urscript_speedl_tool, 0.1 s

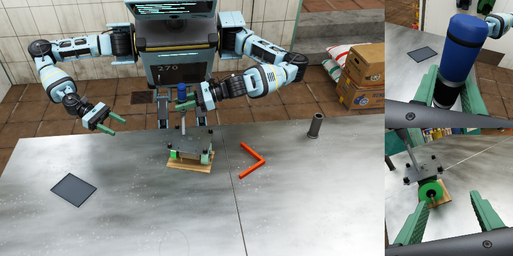R -310 789 877, 88 22 -43, -44 0 -90, 60. L -68 675 864, -96 25 -10, -10 0 99, 31. Base. Camera 948, -2 67 74, 100 3 0

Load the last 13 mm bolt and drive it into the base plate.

speedl(in_tool([0.000, 0.000, 0.000, 0.00, 0.00, 0.00]), a=5) # right
rq_move(115) # right
speedl(in_tool([-0.016, 0.000, 0.005, 0.00, 0.00, 0.00]), a=5) # left
rq_move(254) # left
set_base([0.000, 0.000, 0.00])
